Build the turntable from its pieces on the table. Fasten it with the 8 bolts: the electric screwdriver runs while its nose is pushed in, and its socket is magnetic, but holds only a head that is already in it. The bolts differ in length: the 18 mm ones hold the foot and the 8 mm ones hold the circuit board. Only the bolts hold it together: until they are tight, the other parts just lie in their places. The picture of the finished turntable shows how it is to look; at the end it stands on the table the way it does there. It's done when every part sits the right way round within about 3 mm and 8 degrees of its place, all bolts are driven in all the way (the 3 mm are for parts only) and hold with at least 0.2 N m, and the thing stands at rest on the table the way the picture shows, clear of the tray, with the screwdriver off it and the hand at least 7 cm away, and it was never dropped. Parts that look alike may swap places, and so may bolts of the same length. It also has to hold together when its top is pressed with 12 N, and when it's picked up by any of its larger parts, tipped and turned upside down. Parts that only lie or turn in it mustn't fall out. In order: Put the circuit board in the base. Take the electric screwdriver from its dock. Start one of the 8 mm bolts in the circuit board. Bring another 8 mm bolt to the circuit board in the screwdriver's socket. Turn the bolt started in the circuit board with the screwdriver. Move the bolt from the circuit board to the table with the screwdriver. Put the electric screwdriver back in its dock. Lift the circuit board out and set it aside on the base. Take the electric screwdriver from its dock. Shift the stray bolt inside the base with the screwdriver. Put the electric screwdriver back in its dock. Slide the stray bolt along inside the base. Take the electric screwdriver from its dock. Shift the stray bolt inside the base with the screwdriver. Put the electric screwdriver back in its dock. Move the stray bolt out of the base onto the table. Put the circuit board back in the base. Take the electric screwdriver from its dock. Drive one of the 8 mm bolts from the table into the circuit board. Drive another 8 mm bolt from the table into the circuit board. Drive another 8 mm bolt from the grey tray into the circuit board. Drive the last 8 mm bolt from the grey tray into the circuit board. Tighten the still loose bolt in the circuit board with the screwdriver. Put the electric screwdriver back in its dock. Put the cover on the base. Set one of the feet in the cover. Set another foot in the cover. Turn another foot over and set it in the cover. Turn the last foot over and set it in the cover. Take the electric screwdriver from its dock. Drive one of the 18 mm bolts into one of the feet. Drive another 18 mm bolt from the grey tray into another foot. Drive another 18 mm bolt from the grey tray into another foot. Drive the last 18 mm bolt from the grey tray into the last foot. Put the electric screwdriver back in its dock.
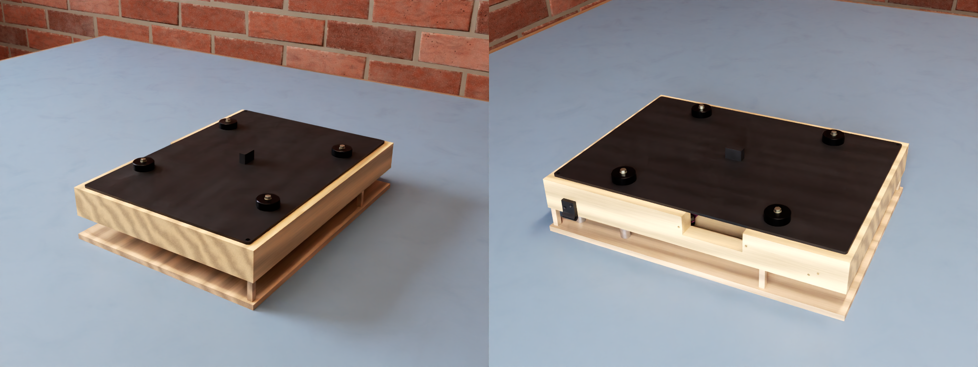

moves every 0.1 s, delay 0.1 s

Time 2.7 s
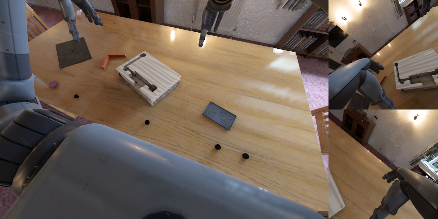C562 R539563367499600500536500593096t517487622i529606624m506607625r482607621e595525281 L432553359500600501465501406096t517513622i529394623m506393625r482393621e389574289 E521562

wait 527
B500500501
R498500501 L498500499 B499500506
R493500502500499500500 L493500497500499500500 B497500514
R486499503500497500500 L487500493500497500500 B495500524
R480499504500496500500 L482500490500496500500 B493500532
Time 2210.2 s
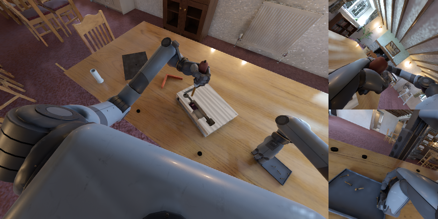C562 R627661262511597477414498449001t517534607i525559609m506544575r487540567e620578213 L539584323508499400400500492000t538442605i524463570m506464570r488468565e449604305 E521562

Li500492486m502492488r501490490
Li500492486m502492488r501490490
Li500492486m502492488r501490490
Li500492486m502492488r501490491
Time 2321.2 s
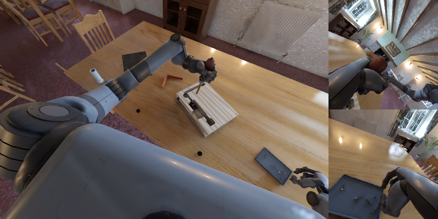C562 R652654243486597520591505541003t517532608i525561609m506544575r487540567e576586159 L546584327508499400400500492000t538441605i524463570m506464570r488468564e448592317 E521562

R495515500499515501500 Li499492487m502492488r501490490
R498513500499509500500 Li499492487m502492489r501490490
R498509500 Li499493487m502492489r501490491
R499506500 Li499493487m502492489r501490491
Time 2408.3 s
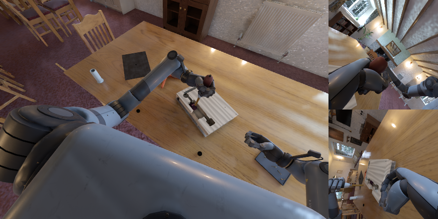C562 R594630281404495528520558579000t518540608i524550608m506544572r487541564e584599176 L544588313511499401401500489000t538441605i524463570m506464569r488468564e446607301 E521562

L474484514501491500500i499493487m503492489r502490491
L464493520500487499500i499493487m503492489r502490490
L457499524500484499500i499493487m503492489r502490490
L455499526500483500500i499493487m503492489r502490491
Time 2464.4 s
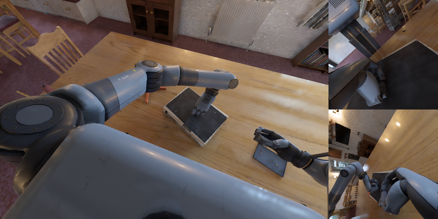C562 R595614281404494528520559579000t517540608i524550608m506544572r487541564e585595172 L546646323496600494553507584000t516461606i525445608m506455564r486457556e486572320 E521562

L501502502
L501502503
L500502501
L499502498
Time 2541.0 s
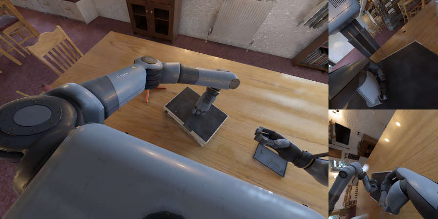C562 R595613281404494528520559579000t518540608i524550608m506544572r487541564e585595172 L545644323495600497554506584000t517464608i524447610m506455563r486457557e486569321 E521562

L499500500
hold
hold
L500500500
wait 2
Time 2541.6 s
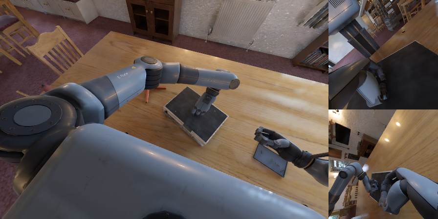C562 R595613281404494528520559579000t518540608i524550608m506544572r487541564e585595172 L545644323495600497554506584000t517464608i524447610m506455563r486457557e485569321 E521562

hold
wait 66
L500500500
L501500500
L501500500499500501500
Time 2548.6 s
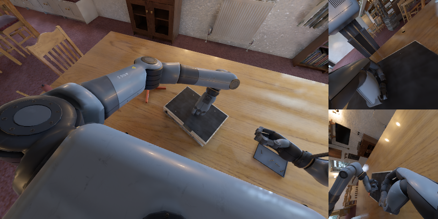C562 R595613281404494528520559579000t518540608i524550608m506544572r487541564e585595172 L546644323495600496554506584000t517464608i524447610m506455563r486457557e486570321 E521562

L500501500
L500501500
L501501500
L501501500
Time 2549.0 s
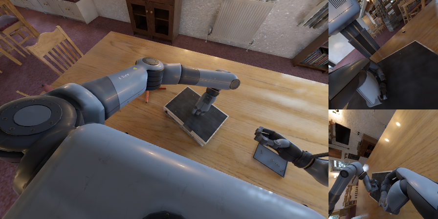C562 R595613281404494528520559579000t518540608i524550608m506544572r487541564e585595172 L546644323494600496554507584000t517464608i524447610m506455563r486457557e487570321 E521562

hold
hold
hold
hold
hold
hold
hold
hold
hold
hold
hold
hold
hold
hold
hold
hold
Lt502491495
hold
hold
L501502500
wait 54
Lt502493497i500507496
Lt501497499i500503499
Lt500501500i500499500
hold
Lt500503500i500498500
Lt500504500i500497500
Lt500506501i501494500m500500501r500500501
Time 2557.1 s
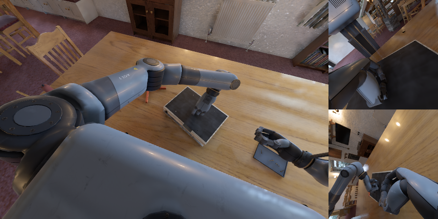C562 R595613281404494528520559579000t518540608i524550608m506544572r487541564e585595172 L546645323494600496554507584000t517464607i525445609m506455563r486457557e487570320 E521562

Lt500506501i501493500m500501505r500501505
Lt500506501m500500506r500503507
Li500499500m500500506r500502507
Lt499504501m500500506r500501505
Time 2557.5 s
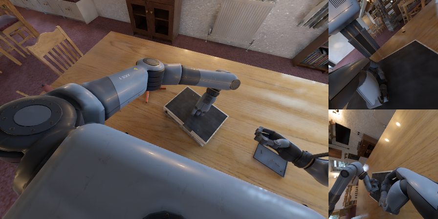C562 R595613281404494528520559579000t518540608i524550608m506544572r487541564e585595172 L546645323494600496554507584006t518469607i525438609m506456567r487458561e487570320 E521562

L499502500m500500505
L500503500m500500504r500500502
L500504500m500500502
L499505500t500501501
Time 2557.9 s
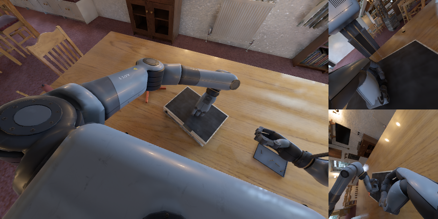C562 R595613281404494528520559579000t517539608i524551609m506544572r487541564e585595172 L546645323494600496554506584008t517472607i525439609m506456574r487459566e487570320 E521562

Ri500499500 L499506499i500501499
Lt501496500i500504498m500500499r500500499
Lt501493498i499507496m500500497r500500497
Lt501492498i499508496
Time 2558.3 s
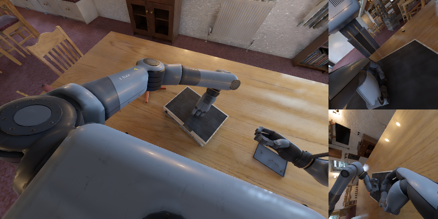C562 R595613281404494528520558579000t517539608i524551609m506544572r487541564e585595172 L546645323494600497554506584006t517471606i525441608m506456574r487459566e487570320 E521562

Li500505498m500500497r500500497
L499503500i500503499m500500497r500500497
Lt500499501i500500501m500500497
L500503500t500500502i500501501m500500497r500500497
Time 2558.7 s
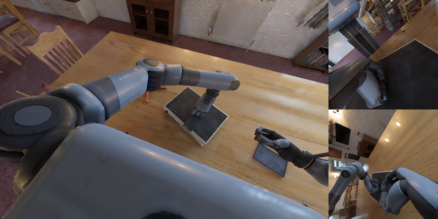C562 R595613281404494528520558579000t517539608i524551609m506544572r487541564e586595172 L546646323494600496554506584000t518465604i525445606m506456570r487459563e487570320 E521562

Lt500501502i500500501m500500497
Lt500502502i500499501m500500497r500499498
Li500497501m500500499
Lm500500501r500500501
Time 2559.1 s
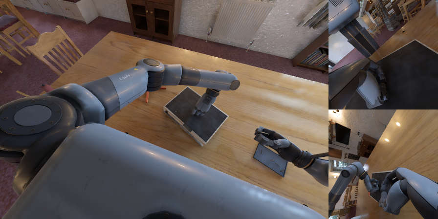C562 R595613281404494528520558579000t517539608i524551609m506544572r487541564e585595172 L546645323494600496554506584000t518466605i525443608m506456566r487458559e487570320 E521562

Li500497501m500500503r500500502
Lt500502502m500500504r500501503
Lr500500503
Lm500500503
Lr500500502
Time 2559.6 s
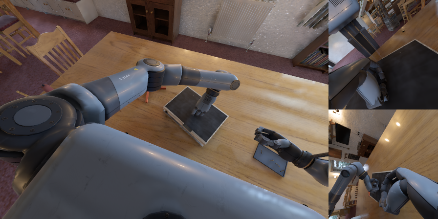C562 R595613281404494528520558579000t517539608i524551609m506544572r487541564e585595172 L546645323494600496554506584003t518468606i525440608m506456571r487459563e487570320 E521562

hold
Lt500500501
Lt500498501i500501500
Li500502500m500500498r500500498
Lm500500497r500500497
Lm500500497
hold
Lt500501502i500499501
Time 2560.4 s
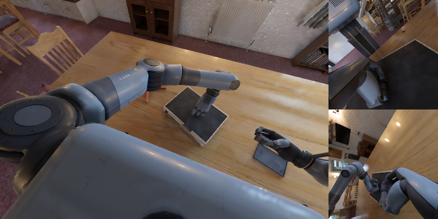C562 R595613281404494528520558579000t517539608i524551609m506544572r487541564e585595172 L546645323494600496554506584001t518466606i525442608m506456569r487459561e487570320 E521562

Lt500502502i500498501m500500501r500500501
Lm500500502r500500502
Lm500500503
Lr500500502
hold
Lm500500501
Lt500501502m500500501r500500501
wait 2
Lt500500501
hold
Lr500500499
Lm500500499
Lt500499501i500501500
Lr500500499
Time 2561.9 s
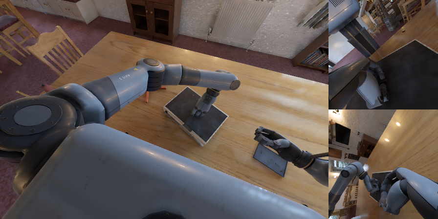C562 R595613281404494528520558579000t517539608i524551609m506544572r487541564e585595172 L546645323494600496554506584002t518467605i525441608m506456571r487459563e487570320 E521562

Lt500500501m500500499
hold
Li500499501
hold
Lt500501502m500500501r500500501
L499503500i500498501m500500503r500500502
L499502500t499502502i500498501m500500504r500500503
L499501500i500498501
L499499499i500498500
L499497499t500501501i500499500
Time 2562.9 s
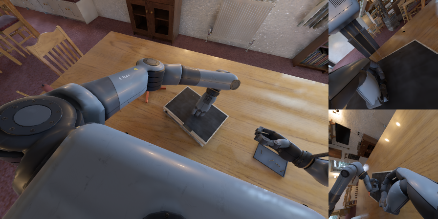C562 R595613281404494528520559579000t517539608i524551609m506544572r487541564e585595172 L546645323494600496554506584005t517468607i525439609m506456575r487459566e487570320 E521562

L499491500
L500485501
L500476501e495485508
L499469501e495475511
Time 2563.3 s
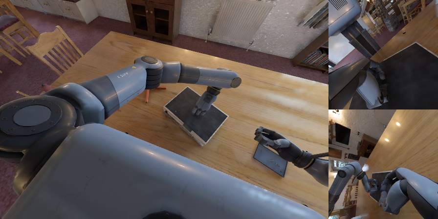C562 R595613281404494528520559579000t517539608i524550609m506544572r487541564e585595172 L546640323494600496554507584006t517469608i525438609m506456575r487459566e485567323 E521562

L499471500
L500478499
L500489499
L500496501
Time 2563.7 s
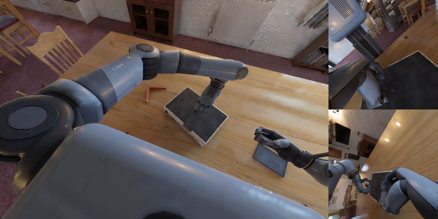C562 R595613281404494528520559579000t517539608i524550609m506544572r487541564e585595172 L546629323494600496554507584006t517469608i525438609m506456575r487459566e483561326 E521562

hold
hold
hold
hold
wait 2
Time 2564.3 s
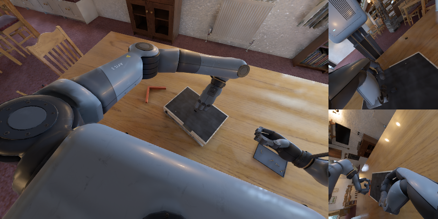C562 R595613281404494528520559579000t517539608i524550609m506544572r487541564e585595172 L546629323494600496554507584006t517469608i525438609m506456575r487459566e484561326 E521562

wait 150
L500500499t500502500i500498500
L500501494500497500500t500507501i501493500
L500501488500493499500e492499504
L500501477500487499500t500505500
L499501466500481500500
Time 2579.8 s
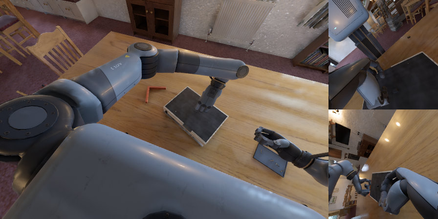C562 R595613281404494528520559579000t517539608i524550609m506544572r487541564e585595172 L546629319495600496548506588015t517475608i526432609m506456575r487459566e480561327 E521562

L499501458500477500500
L500500454500475499500e473504508
L500501452500474499500
L500501452500473499500
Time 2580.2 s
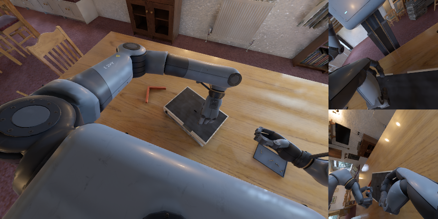C562 R595613281404494528520559579000t517539608i524550609m506544572r487541564e585595172 L546629300497600495514505599016t517476608i526431609m506456575r487459566e469563330 E521562

L500502452500473499500
L501502452500474499500e483501503
L501503453500474499500
L501503453500473498500
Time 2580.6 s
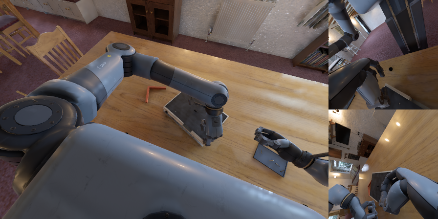C562 R595613281404494528520559579000t517539608i524550609m506544572r487541564e586595172 L547630282499600496479504598016t517476608i526431609m506456575r487459566e463564331 E521562

L501503454500474498500
L501502454500475499500
L501507460500478499500
L500515469500483498500
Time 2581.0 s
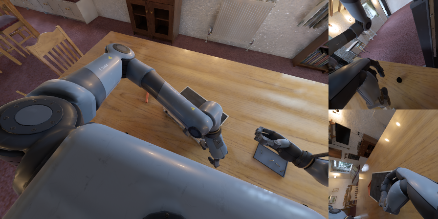C562 R595613281404494528520559579000t517539608i524550609m506544572r487541564e585595172 L548632259502600497440503580016t517476608i526431609m506456575r487459566e462570329 E521562

L500523480500490498500
L500527491500495499500
L499529498
L499528501
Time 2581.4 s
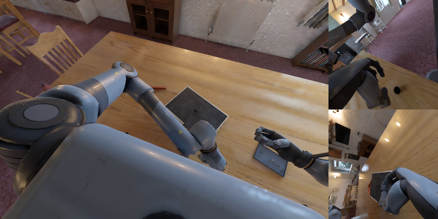C562 R595613281404494528520559579000t517539608i524550609m506544572r487541564e585595172 L548642252503600497429504571016t517476608i526431609m506456575r487459566e460582324 E521562

L499521500
L499513499
L500506500
hold
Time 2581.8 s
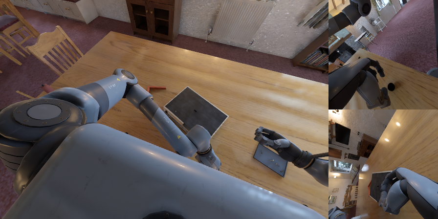C562 R595613281404494528520559579000t517539608i524550609m506544572r487541564e585595172 L547650252503600497429504571016t517476608i526431609m506456575r487459566e459585322 E521562

hold
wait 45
L500503500
L500507500
L500512500
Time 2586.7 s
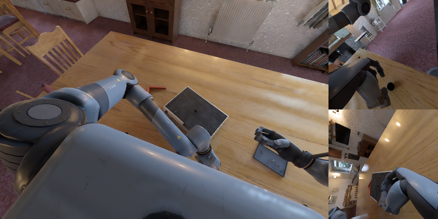C562 R595613281404494528520559579000t517539608i524550609m506544572r487541564e585595172 L547651252503600497429504571016t517476608i526431609m506456575r487459566e459585322 E521562

L500516499
L500517499
L500514500
L501511500
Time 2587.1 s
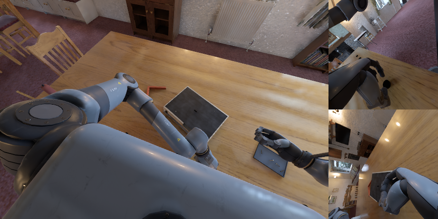C562 R595613281404494528520559579000t517539608i524550609m506544572r487541564e585595172 L547658252503600497429504571016t517476608i526431609m506456575r487459566e459588320 E521562

L501508500
L500506500
L500503499
L500503499
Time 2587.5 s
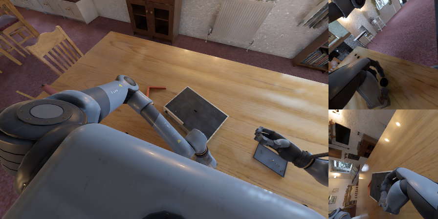C562 R595613281404494528520559579000t517539608i524550609m506544572r487541564e585595172 L548661252503600498429504571016t517476607i526431609m506456575r487459566e460589319 E521562

hold
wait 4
L500500499t501500501
L500498499t501498501i500503500
L500498499t500495500i499505500
